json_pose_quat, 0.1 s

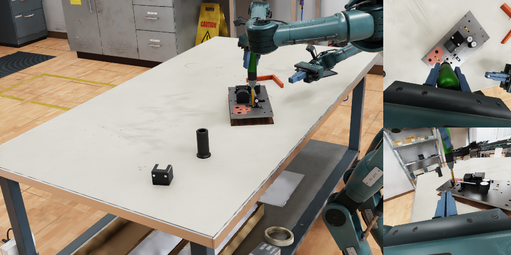R 404 -66 106, 33 94 -11, 94 -34 0, 2. L 501 99 212, 23 -12 -97, -44 -90 1, 34. Base. Camera -280 1661 776, 51 -75 -42, -84 -53 -7
{"right": {"position": [0.404, -0.066, 0.106], "rotation": [0.383, -0.610, -0.430, -0.544], "gripper": 0.002}, "left": {"position": [0.501, 0.099, 0.212], "rotation": [0.032, 0.967, -0.222, 0.124], "gripper": 0.034}, "base": [0.000, 0.000, 0.000]}

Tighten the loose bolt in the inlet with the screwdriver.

{"right": {"gripper": 0.000}, "left": {"position": [0.500, 0.098, 0.209], "rotation": [0.031, 0.967, -0.223, 0.123], "gripper": 0.000}}
